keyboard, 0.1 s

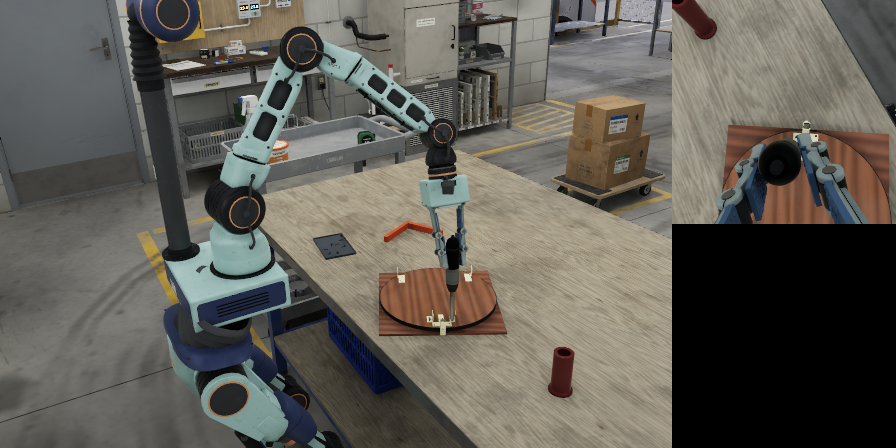R 223 686 1291, 8 95 -31, -97 0 -25, 30. Base. Camera 1635, -3 41 91, 100 6 0

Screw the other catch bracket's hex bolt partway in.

> x15
